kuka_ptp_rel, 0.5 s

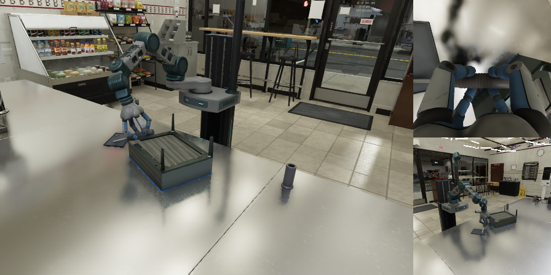R joints 31 -33 51 80 -32 54 -46, 615 57 823, -17 30 -94, 29 92 24, 43, tips 0 -32 156, 31 0 156, 0 30 156, -30 0 155. Torso joints 575. Base. Camera 1423 970 1358, -76 -50 -41, -57 82 5

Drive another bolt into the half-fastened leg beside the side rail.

PTP_REL {A1 0.45, A2 -0.62, A3 0.01, A4 0.01, A5 1.48, A6 -0.18, A7 -1.62}
GRIP(28.3)
SET_thumb({thumb_x 0.0, thumb_y 0.4, thumb_z -1.3})
SET_index({index_x 0.0, index_y 0.0, index_z -1.0})
SET_middle({middle_x 0.0, middle_y -1.0, middle_z 0.0})
